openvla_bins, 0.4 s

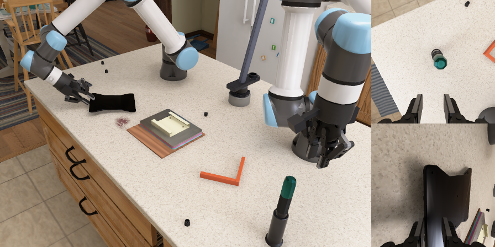R -438 -113 1413, 69 51 51, 70 -65 -29, 24. L 294 67 702, -1 83 56, -32 -54 78, 30. Camera 761, 1 -82 -57

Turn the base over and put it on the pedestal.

137 110 118 128 128 128 72 128 128 128 128 128 128 89
